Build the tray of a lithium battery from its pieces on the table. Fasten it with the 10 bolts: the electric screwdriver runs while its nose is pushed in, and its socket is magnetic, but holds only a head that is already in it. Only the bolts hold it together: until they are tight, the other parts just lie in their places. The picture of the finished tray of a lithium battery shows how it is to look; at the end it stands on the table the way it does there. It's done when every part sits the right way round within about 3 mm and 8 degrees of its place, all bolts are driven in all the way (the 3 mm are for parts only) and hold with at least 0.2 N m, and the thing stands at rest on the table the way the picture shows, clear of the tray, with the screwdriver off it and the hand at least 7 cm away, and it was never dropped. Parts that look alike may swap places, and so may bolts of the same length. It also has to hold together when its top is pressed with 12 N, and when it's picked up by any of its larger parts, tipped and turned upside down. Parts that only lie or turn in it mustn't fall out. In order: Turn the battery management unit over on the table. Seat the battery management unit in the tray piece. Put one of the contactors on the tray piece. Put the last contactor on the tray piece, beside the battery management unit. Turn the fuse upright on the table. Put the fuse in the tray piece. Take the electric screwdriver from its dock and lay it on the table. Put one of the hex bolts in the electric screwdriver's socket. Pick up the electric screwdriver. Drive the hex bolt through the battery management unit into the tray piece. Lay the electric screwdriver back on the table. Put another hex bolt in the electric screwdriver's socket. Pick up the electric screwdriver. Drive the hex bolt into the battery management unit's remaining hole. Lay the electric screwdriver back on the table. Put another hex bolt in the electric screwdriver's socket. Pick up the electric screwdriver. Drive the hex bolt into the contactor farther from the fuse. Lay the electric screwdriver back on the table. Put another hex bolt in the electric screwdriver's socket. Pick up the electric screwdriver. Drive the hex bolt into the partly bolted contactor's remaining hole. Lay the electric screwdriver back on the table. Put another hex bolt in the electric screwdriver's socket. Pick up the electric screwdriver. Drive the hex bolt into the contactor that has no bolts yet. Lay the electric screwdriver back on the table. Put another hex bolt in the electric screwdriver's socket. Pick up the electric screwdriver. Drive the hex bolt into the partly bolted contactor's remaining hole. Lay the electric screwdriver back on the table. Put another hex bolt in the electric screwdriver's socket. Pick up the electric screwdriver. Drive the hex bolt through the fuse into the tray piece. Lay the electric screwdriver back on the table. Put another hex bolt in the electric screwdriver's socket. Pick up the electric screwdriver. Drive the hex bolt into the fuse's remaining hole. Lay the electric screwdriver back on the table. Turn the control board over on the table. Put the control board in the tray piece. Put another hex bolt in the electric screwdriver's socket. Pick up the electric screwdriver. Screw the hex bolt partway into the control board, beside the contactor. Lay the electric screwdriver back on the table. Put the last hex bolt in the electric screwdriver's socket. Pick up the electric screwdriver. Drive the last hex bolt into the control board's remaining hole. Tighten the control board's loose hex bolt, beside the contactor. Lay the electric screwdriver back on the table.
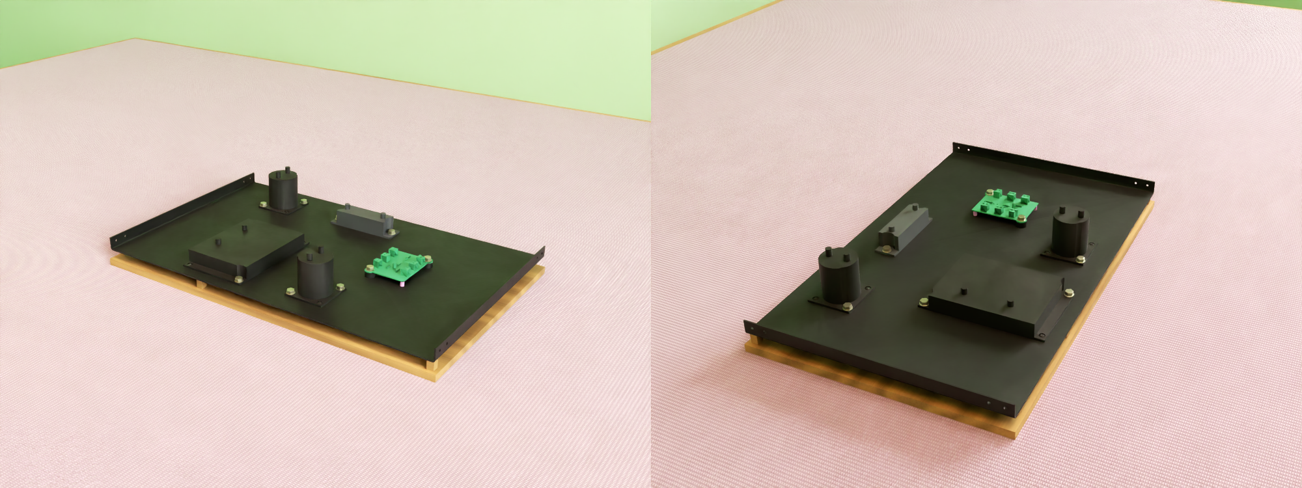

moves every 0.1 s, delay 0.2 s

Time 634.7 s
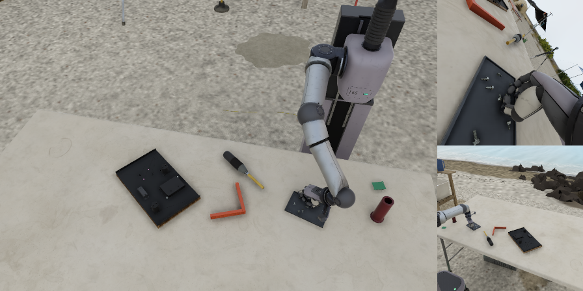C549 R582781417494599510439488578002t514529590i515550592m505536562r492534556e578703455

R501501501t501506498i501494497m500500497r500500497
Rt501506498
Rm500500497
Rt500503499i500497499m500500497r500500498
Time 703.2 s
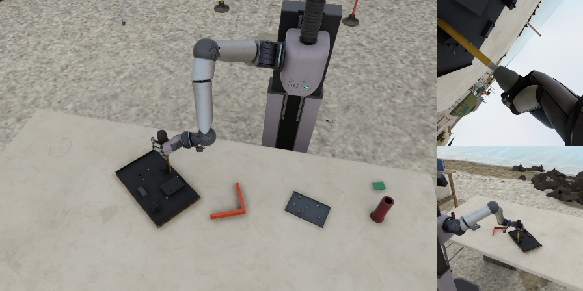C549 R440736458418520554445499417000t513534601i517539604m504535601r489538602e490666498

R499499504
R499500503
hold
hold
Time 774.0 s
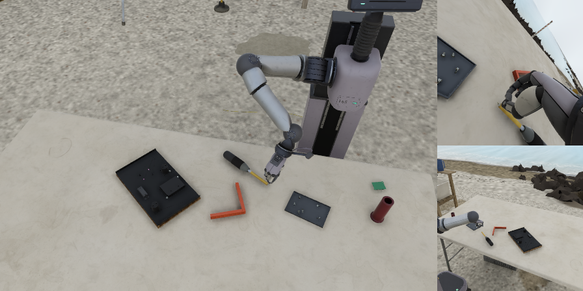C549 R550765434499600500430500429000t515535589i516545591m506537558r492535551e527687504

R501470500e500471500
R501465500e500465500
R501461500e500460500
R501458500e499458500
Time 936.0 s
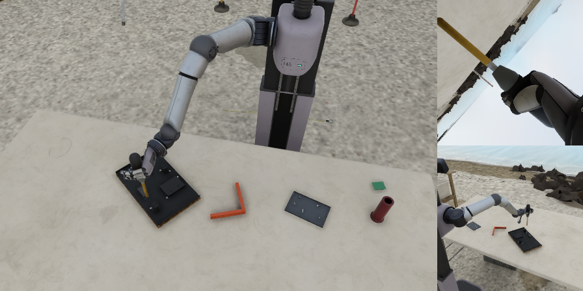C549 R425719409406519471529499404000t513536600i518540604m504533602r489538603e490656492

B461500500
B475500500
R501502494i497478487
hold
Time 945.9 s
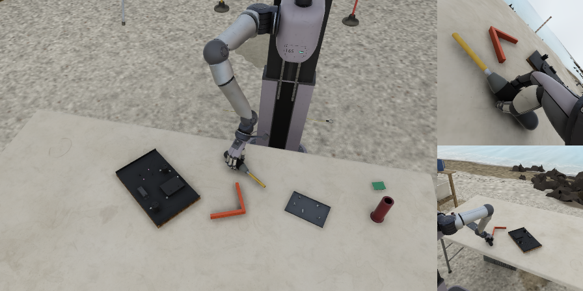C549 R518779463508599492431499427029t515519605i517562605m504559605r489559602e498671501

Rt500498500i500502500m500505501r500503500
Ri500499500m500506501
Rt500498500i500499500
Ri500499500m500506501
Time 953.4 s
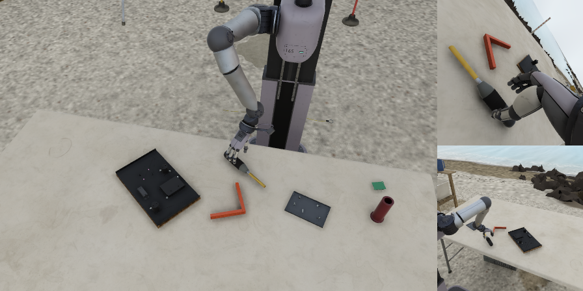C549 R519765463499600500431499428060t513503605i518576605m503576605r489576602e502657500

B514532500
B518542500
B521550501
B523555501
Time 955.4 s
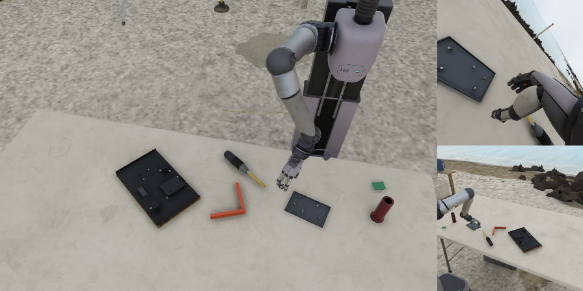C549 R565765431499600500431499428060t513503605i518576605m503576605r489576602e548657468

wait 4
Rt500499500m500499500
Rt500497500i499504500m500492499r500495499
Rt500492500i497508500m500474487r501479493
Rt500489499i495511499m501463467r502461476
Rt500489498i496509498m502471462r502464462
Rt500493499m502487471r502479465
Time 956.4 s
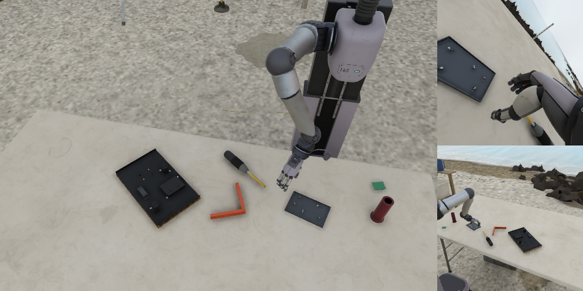C549 R565765431499600500431499428059t513498605i516582606m503558599r490562599e548657468

Rr501494479
Rm500499495r500499492
Rr500500495
Rr500501496
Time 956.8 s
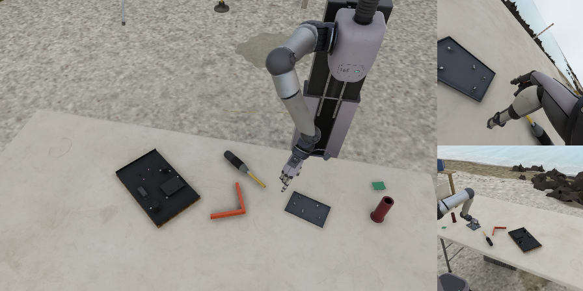C549 R565765431499600500431499428059t512489603i513585605m506537564r492533560e548657468

R502500497500504500500t500508501i499495500
R507501488500515500500t500512498i499489492
R513503479500527500500t500515491i500490490
R517504474500535500500t500512488i501493488
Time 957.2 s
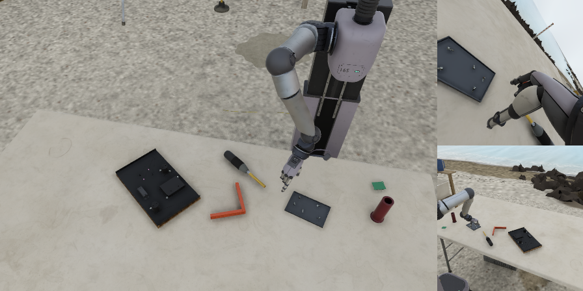C549 R565765430499600500429499430053t513493604i512582606m505536563r491534556e549658467

R517505473500538500500t500510489i501493490
R517506472500538500500t501511494i501490495
R517506472500538500500t501511497i501490497
R519507472500538500500i501490500
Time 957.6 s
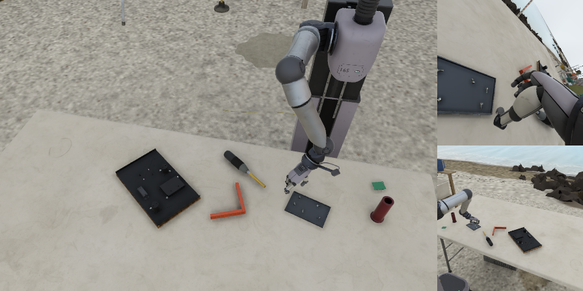C549 R570766421499600501407499464030t513510592i513569593m505536563r491534556e559666460

R518506476500535500500t501510499i501488500
R513504485500523500500i501490500
Ri501494500
Rt500505500i500497500
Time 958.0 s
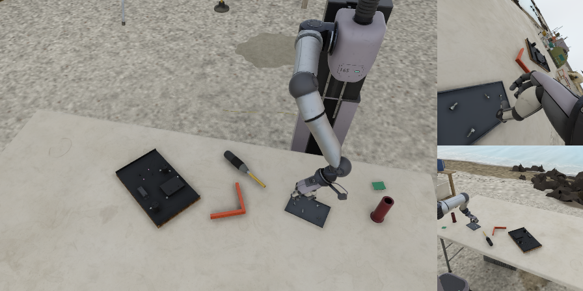C549 R576769412499600502400499502015t514519591i514557592m505536563r491534556e568675457

Rt500497499i501496498r500500499
Rt500505497i502489494m500500498r500500498
Rt502513493i504483490m500500497r500500497
Rt503518491i504483489
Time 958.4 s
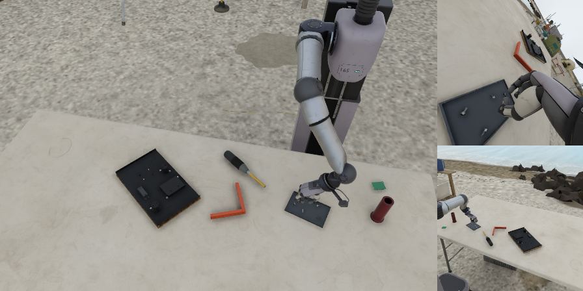C549 R578769411500600502401499512006t514525590i515550591m505536562r491534555e571678457

Rt502513494i502492495m500500497r500500498
Rt499497503i498509504m500500502r500500502
Rt499496503i498509504m500500502
hold
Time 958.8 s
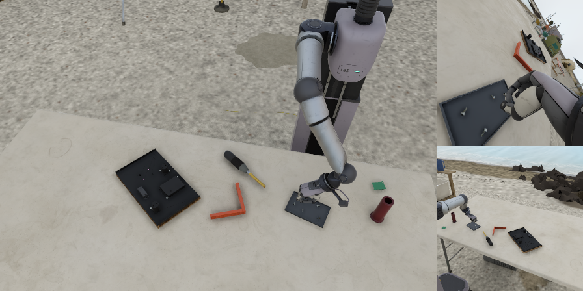C549 R578769411500600502401499512000t515533587i517541588m505536559r492534553e571678457

Rt500497502m500501502
hold
hold
hold
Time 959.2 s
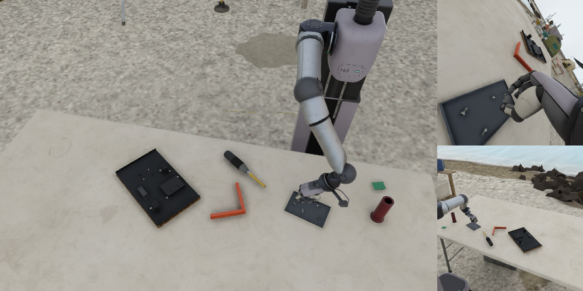C549 R578769411500600502401499512003t515528591i515550591m505537562r491534555e571678457

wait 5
R501506499500499500500
R500517497500497500500
R499526496500496500500
R499529496500496500500
R499523497
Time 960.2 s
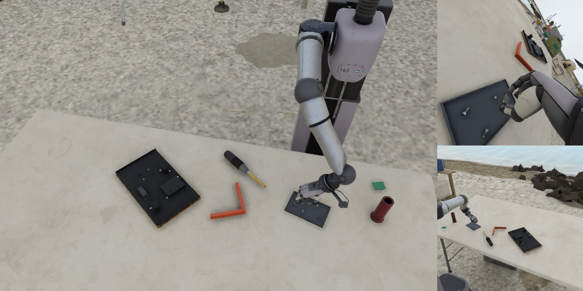C549 R577773410500600502400499510003t515528591i515550591m505537562r491534555e573682457

R500513499499498500500
hold
hold
hold
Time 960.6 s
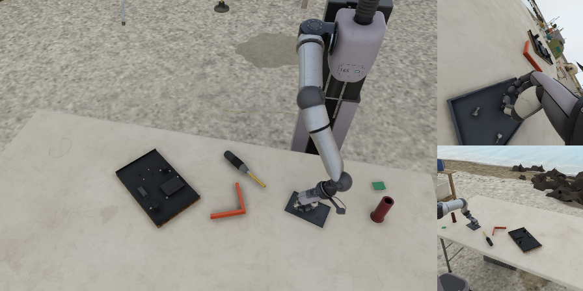C549 R577780409500600502400500506003t515528591i515550591m505537562r491534555e575687458

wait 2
R501500501
R500502501
R500505501
R500505501
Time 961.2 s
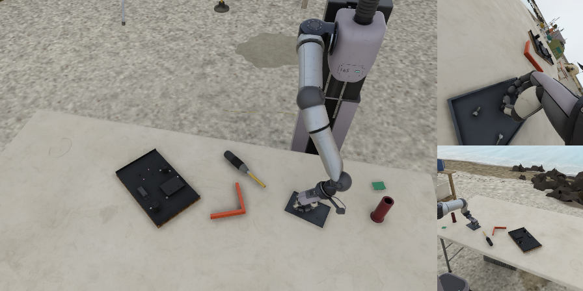C549 R577780409500600501400500506003t515528591i515550591m505537562r491534555e575687458

R500505501
R500505501
R501499501i500500501
hold
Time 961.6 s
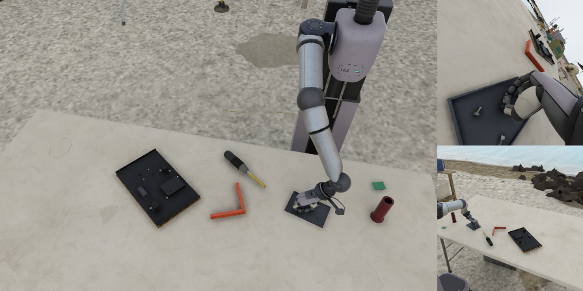C549 R577782409500600501400499506002t515528590i515550591m505537562r491534555e576689458

hold
Ri500501501
hold
hold
R500500500
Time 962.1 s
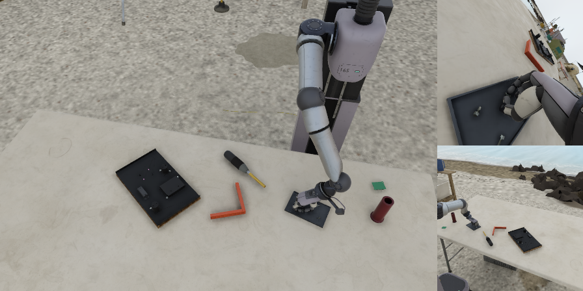C549 R577781409500600501400500506003t515528591i515550592m505537562r491534555e575688458

Ri499501501
hold
R500501501
Rt500501500i500499500
Rt500504498i500497498m500500499r500500499
R501501501t501506497i501495497m500500497r500500497
Rt501506497i501494497
R501500500i501496499m500500497
Rt500503499i500497500m500500497r500500498
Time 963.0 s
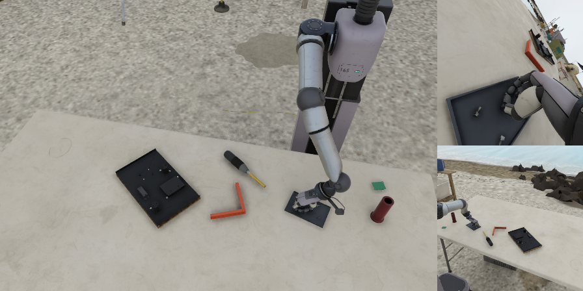C549 R577782409500600501400500506000t515532589i516547589m505537561r491534553e575689458

Rr500500498
Rt500503499i500497499m500500497r500500498
Rt500504499i501496499r500500498
Rm500500498r500501498
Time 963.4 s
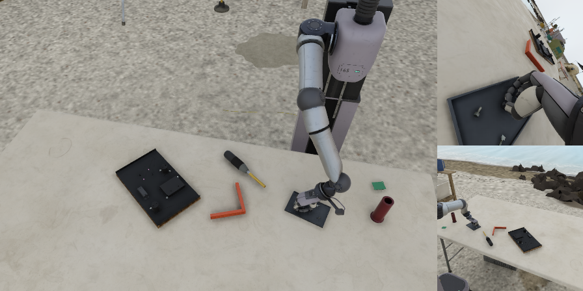C549 R577782409500600501400500506000t515534589i516545590m505537558r492534551e575689458

Rm500500498r500501498
Rt500505498i500495498m500500498r500501498
hold
Rm500501498r500501499
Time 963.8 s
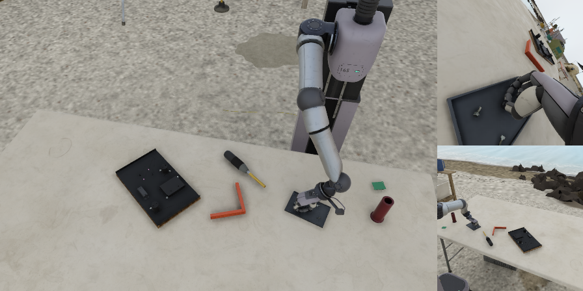C549 R577782409500600501400499506000t515534589i516545591m505537555r491535548e575689458

Rr500501499
Rt501504498
R501500501t501503499i501497498
R501499501m500500501
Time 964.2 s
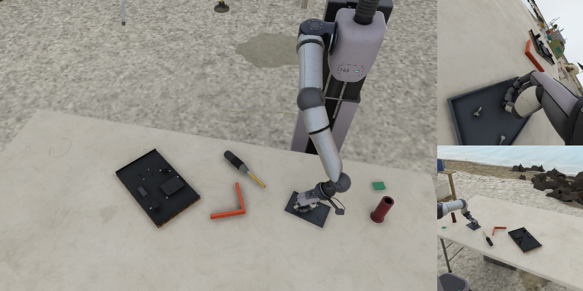C549 R577782409500600501400499506000t515534589i516545591m505538552r491536547e575689458

R501497501t500502500i500498499r500500501
R500495501m500500502r500499502
R500491500t500501499m500499502
R500488500t500501499m500499502r500499502
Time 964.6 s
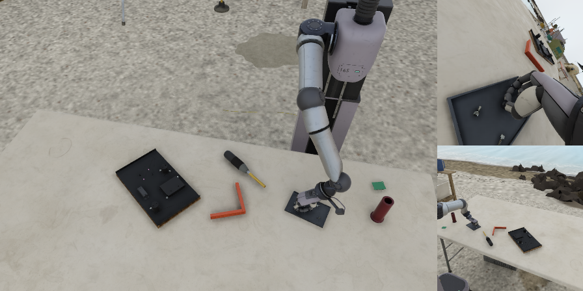C549 R577781409500600501400500506000t515534590i516545591m505538553r491536548e575688458

R500484501i500498499
R500481502m500500502
R500479501r500500501
R500480500
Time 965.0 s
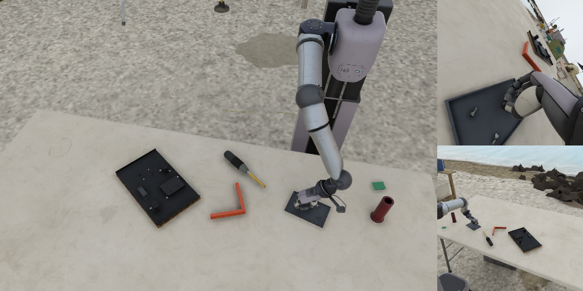C549 R577776409500600501400500506000t515534590i516545591m505537555r492535549e573683457

R500481500
R500483500m500500501
R500487501t500501500
R500492501
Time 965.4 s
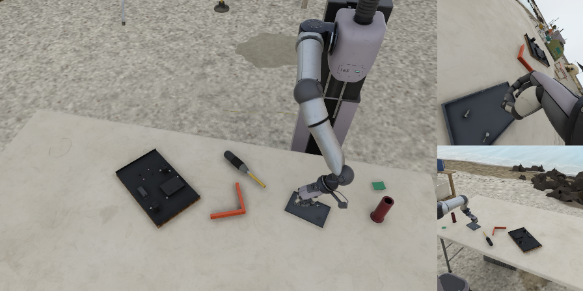C549 R576770409500600501400500506000t515534590i516545591m505537557r491535550e571678457

Rr500499501
hold
R501498500
hold
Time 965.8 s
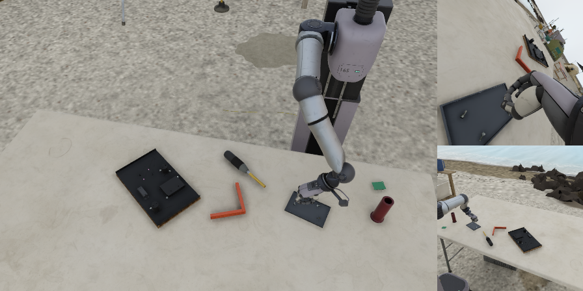C549 R576768409500600501400500506000t515534590i516545591m505537557r492534551e570677457

hold
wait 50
R499500502
R497500502500498500500
R493500503500496499500
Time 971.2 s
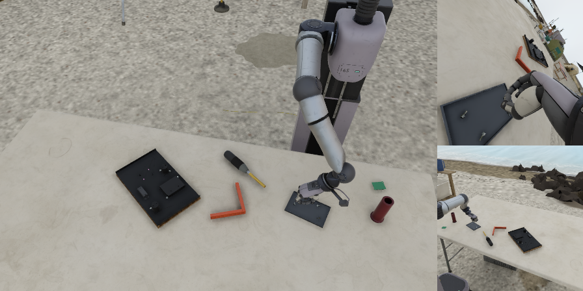C549 R576768409500600501400500506000t515534590i516545591m505537557r492534551e570677457

R490499505501494498500
R488500507501492497500
R485500508501490496500
R480499510502487495500
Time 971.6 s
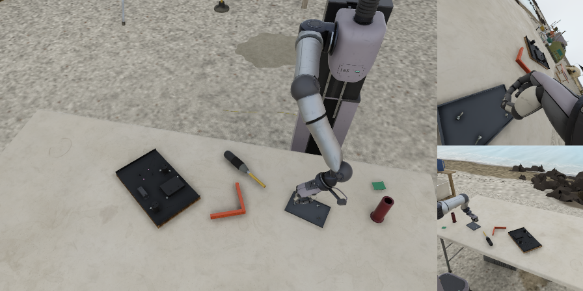C549 R574768410501600502400501501000t515534590i516545591m505537557r492534551e566675458

R474498511502484495500
R470499513503482494500
R467501515503480494500
R466501516504479493500
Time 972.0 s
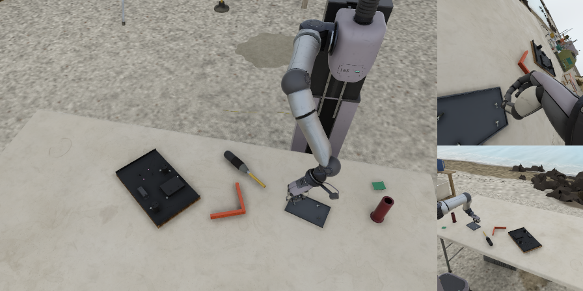C549 R567768413506600504401506488000t515534590i516545591m505537557r492534551e559671460

R466500515504479494500
R468498514504480494500
R470497513504481495500
R472498512504483496500
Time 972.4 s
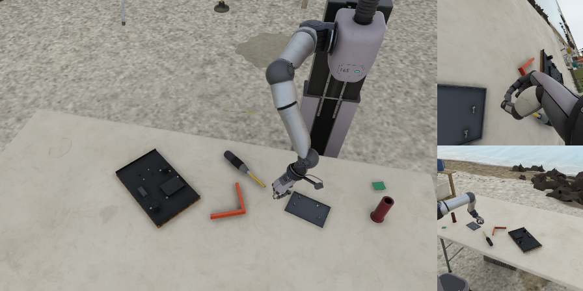C549 R555769418512599510408515465000t515534590i516545591m505537557r492534551e547667467

R476499510504485496500
R480500508504488497500
R485500506503490498500
R490500504502493499500
